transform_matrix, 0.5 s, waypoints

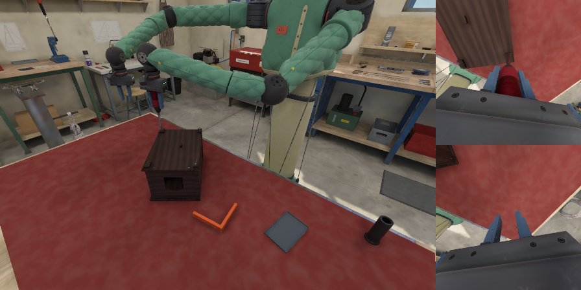R 800 -586 1042, 0 0 -100, 70 -71 0, 30. L 804 -293 1082, -1 -1 -100, 34 -94 1, 36. Base. Camera 1266 454 1434, -63 -53 -56, -65 76 1
right matrix: 0.709 0.705 0.000 0.800 0.705 -0.709 0.001 -0.586 0.001 0.000 -1.000 1.042; gripper: 0.030
left matrix: 0.940 0.341 -0.014 0.804 0.341 -0.940 -0.011 -0.293 -0.017 0.006 -1.000 1.082; gripper: 0.036
base: 0.000 0.000 0.000

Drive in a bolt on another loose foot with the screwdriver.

right matrix: 0.715 0.699 -0.002 0.801 0.699 -0.715 0.008 -0.586 0.004 -0.007 -1.000 1.042
left matrix: 0.940 0.341 -0.014 0.807 0.341 -0.940 -0.005 -0.293 -0.015 0.000 -1.000 1.082; gripper: 0.000
